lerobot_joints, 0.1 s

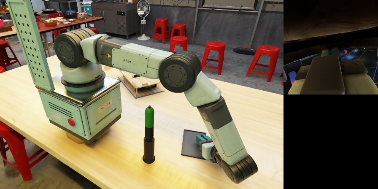R joints 84 87 -6 60 50 94 22, 177 -460 28, 66 65 -38, -70 71 0, 11. Camera -430 -567 579, 72 46 -51, 54 -84 -1
{"j1.pos": 83.8, "j2.pos": 86.9, "j3.pos": -6.3, "j4.pos": 60.2, "j5.pos": 49.6, "j6.pos": 93.8, "j7.pos": 21.5, "grip.pos": 12}

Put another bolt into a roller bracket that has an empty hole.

{"j1.pos": 83.9, "j2.pos": 87.7, "j3.pos": -6.3, "j4.pos": 59.5, "j5.pos": 49.6, "j6.pos": 93.7, "j7.pos": 21.5, "grip.pos": 12}
